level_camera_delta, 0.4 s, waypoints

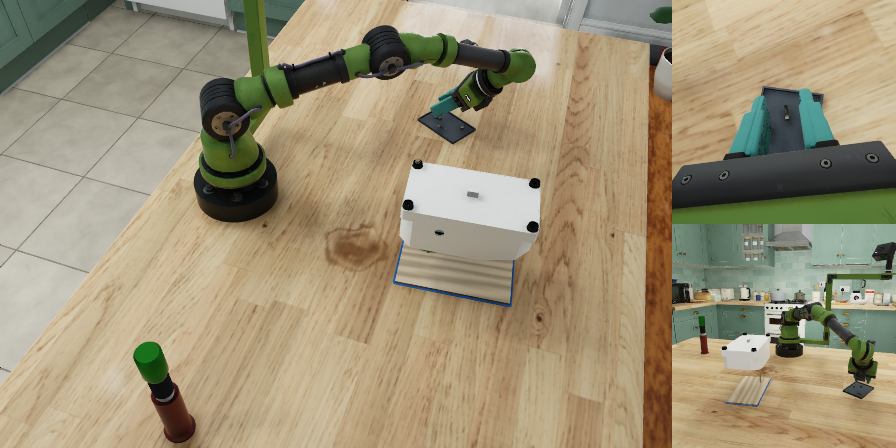R 246 860 1154, -58 73 36, 53 1 85, 33. Camera 904, 0 74 67, 100 0 0

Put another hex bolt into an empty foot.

R499524499500499500479
